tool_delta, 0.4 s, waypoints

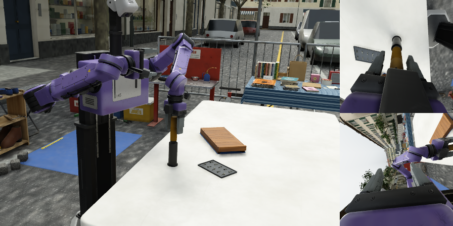R -59 157 1206, 61 1 79, -1 100 0, 74. L 34 461 1352, 0 100 0, -66 0 75, 62. Base. Camera 1392, 1 28 96, 100 -3 0

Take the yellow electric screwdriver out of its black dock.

R500500500500500500500 L500500502500500500460 B500500500
